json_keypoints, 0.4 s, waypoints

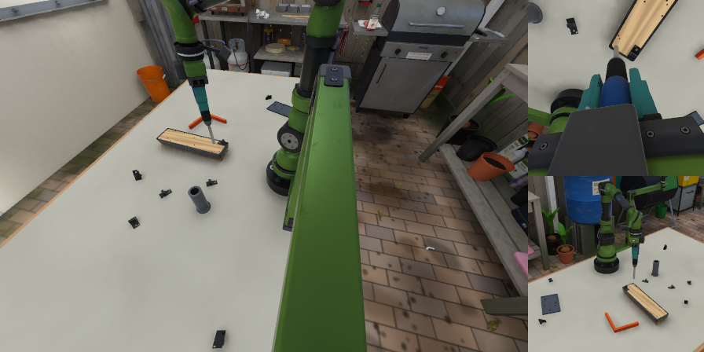R 299 -30 253, 5 3 -100, 59 -81 0, 34. Camera -3 427 540, 14 -60 -78, -97 -23 0
{"arm": {"points": [293.6, -33.7, 373.3, 283.0, -8.5, 253.3, 315.2, -52.3, 253.6]}}

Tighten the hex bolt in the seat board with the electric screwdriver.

{"arm": {"points": [290.7, -77.1, 352.3, 283.2, -56.3, 232.3, 309.2, -91.9, 232.6]}}
